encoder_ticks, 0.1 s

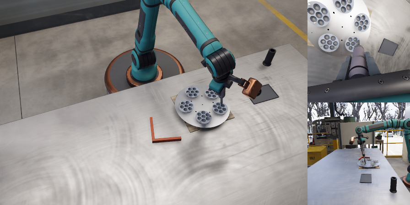R joints -27 10 90 19 88 -29, 623 367 195, -27 24 -93, -76 54 36, 32. Base. Camera 1384 87 1046, -63 -1 -78, -2 100 0
1744,2160,3073,2269,3055,1714,32,0,0,2048

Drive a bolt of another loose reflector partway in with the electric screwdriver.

1764,2171,3067,2297,3072,1698,1,0,0,2048
